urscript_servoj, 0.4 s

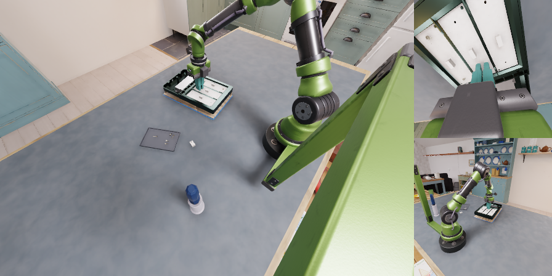R joints 25 40 38 95 -47 64 -166, 457 20 66, 2 -1 -100, 12 99 -1, 6. Camera 27 448 533, 36 -41 -84, -75 -67 0
servoj([0.4342, 0.6938, 0.6706, 1.6639, -0.8284, 1.1144, -2.8965])
rq_move(238)

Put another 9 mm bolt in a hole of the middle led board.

servoj([0.4372, 0.6965, 0.6738, 1.6611, -0.8236, 1.1201, -2.9035])
rq_move(197)
